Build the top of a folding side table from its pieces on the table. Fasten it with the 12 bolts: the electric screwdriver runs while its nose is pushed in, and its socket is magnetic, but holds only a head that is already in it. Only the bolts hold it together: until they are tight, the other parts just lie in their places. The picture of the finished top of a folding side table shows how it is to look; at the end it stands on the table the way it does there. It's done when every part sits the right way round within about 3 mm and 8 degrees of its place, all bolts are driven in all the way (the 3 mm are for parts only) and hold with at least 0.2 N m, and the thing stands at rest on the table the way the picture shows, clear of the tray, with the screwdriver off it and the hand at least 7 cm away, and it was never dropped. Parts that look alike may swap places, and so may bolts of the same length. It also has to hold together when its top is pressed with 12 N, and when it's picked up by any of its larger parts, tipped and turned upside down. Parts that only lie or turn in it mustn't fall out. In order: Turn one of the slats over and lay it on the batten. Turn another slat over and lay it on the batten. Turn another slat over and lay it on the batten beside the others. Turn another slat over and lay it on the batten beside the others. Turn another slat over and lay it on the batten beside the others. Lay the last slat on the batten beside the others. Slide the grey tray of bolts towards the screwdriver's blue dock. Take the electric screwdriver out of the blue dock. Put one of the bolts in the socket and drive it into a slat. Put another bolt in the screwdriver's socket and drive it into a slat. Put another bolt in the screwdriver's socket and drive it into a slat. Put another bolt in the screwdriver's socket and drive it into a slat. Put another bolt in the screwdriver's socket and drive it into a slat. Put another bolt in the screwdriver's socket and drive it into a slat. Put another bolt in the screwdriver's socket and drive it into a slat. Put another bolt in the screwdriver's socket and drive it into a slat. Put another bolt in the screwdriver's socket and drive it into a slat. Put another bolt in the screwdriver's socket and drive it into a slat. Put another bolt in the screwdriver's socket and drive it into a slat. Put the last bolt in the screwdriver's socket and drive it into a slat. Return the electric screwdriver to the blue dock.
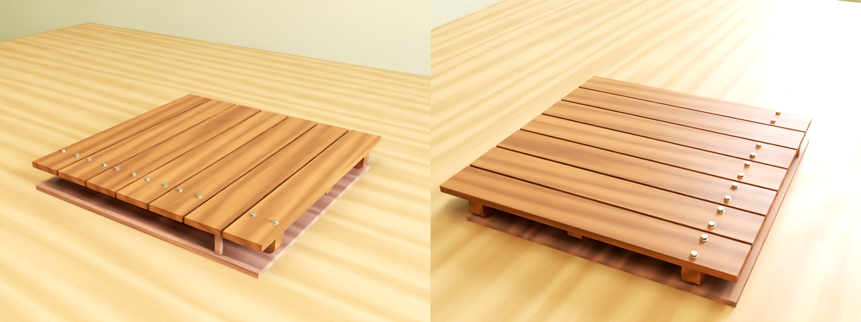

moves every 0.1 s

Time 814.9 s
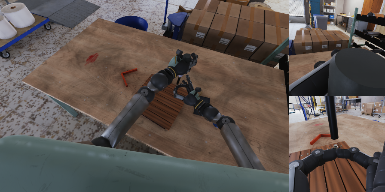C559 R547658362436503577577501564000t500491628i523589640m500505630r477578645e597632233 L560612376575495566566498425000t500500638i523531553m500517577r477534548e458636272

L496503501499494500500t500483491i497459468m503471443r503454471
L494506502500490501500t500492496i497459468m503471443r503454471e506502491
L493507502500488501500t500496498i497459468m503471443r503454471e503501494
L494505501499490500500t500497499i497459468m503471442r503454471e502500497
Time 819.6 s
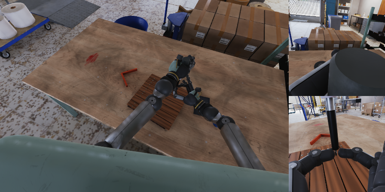C559 R547658362436503577577501564005t500487628i523590640m500510630r477579645e597632233 L557617378562496579579498438000t500500638i523531553m500517577r477534548e460637267

Rt500495500i500507494m500504500r500514492 Lt500484493i497459468m503473443r503454471
Rt500499500i500507495r500513491 Lt500486494i497459468m503473443r503454471
Rt500502500r500511492 Lt500493497i497459468m503473443r503454471
R500500497i500510491r500507494 L499495499t500496498i497459468m503473443r503454471
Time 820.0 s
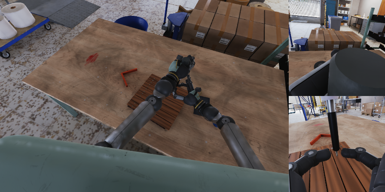C559 R547658362436503577577501564015t500482629i523595636m500515630r477599633e597632233 L557617378562495579579498438000t500499638i523531553m500517577r477534548e460637267

R502499495i500508493 L499491499t500497498i497459468m503473443r503454471
R506499491r500503497 L495491505t500492497i497459468m503473443r503454471
R509499487i500503498 L491496513499502500500t500490496i497459468m503474442r503454471
R510499486i500504496e510495489 L486505523499503500500t500488496i497459468m503470442r503454471
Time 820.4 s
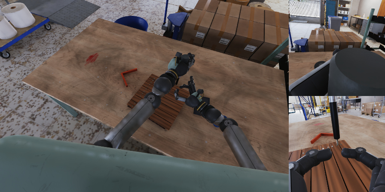C559 R550658359436503577577501564014t500483629i523600632m500515630r477600631e599631230 L556615381562495578578497437000t500502639i523531553m500517577r477534548e459637270

R508498488i500503497r500504497 L481515532500504500500t500488495i497459468m503472441r503454471
R506499491i500502498 L478520537500505501500t500487495i497459468m503471443r503454471e481492532
R504498494r500502498 L476520538499505501500t500486494i497459468m503471442r503454471
L475520539499505500500t500486494i497459468m503472441r503454471
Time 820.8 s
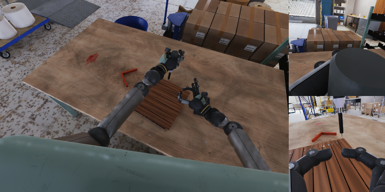C559 R553658355436503577577501564014t500483629i523603629m500515630r477602629e602629226 L549622394567495574574498433000t500501638i523531553m500517577r477534548e452634282

L478520537499505500500t500485493i497459468m503471443r503454471
L478519536500505501500t500485493i497459468m503471442r503454471
L479518534500504501500t500484493i497459468m503471442r503454471
L480518531499503501500t500486494i497459468m503471443r503454471
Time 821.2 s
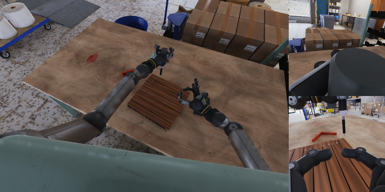C559 R554658355436503577577501564014t500483629i523603629m500515630r477603629e602629226 L538632412572494569569498428000t500499638i523531553m500517577r477534548e449627296

L485518523499503501500t500493497i497459468m503471443r503454471
L490517514499502501500t500496498i497459468m503471443r503454471
L495517506t500497499i497459468m503471443r503454471
L498514500i497459468m503471443r503454471
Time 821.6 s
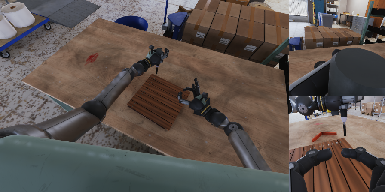C559 R554658355436503577577501564014t500483629i523603629m500515630r477603629e602629226 L534641420574495567567498426000t500502639i523531553m500517577r477534548e450621304

L499509498t500493498i497459468m503471442r503454471
L500503499t500491497i497459468m503472441r503454471
L500501499t500490496i497459468m503471443r503454471
L499501499t500489495i497459468m503471443r503454471
